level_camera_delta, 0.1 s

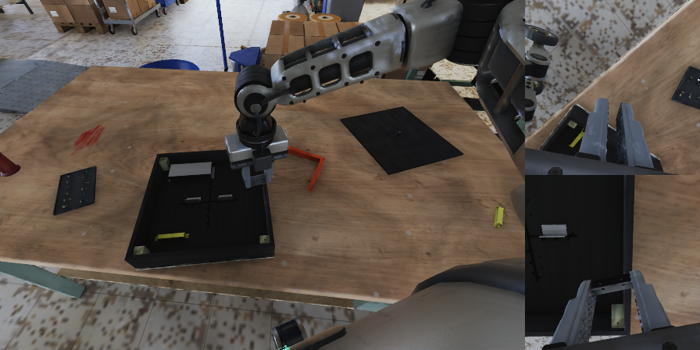R -11 383 311, 0 100 0, 95 0 30, 35. L -431 262 151, -1 100 -1, -51 0 86, 10. Base. Head -20 50. Camera 1278, 0 76 64, 100 0 0

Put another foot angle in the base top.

R475504511500473500484 L500500500 B500500500
